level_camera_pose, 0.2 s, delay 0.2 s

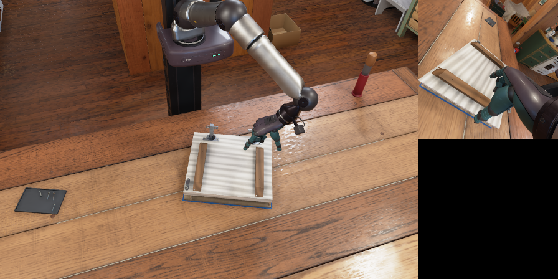R 195 961 844, 0 100 -5, -100 0 3, 72, tips 15 -13 123, 15 106 124, 6 44 74, -10 40 66, -21 39 60. Base. Camera 1087, 1 74 68, 100 -1 0
R549740461500600495400500503072t500500500i500500500m500500500r500500500l500500500 B500500500

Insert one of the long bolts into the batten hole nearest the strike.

Rl501500501 B500485500
